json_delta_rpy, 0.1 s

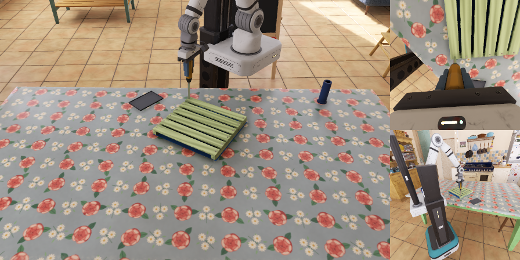R 38 -406 944, -1 -1 -100, 22 -98 0, 29. Base. Camera 957 -1316 1672, -54 55 -64, 72 69 0

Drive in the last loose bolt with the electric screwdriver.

{"arm": {"grip": 0.08}}
